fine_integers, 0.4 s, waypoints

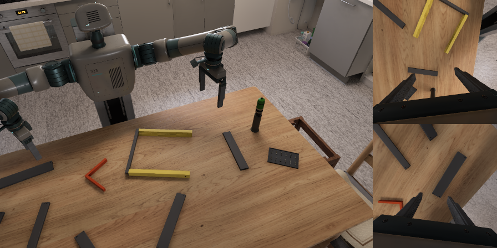R 392 -411 162, 0 0 -100, -89 -46 0, 81. L 521 402 327, 0 0 -100, -98 -17 0, 128. Base. Camera 1378 -40 1114, -66 25 -71, 37 93 -2
39167,-41117,16241,-26863,16275,75,8132,52083,40174,32694,24055,-20176,-60,12800,0,0,0

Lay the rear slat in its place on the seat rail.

37823,-50995,11049,-24347,19865,-67,8132,52101,40198,32671,24054,-20173,-62,12800,0,0,-1
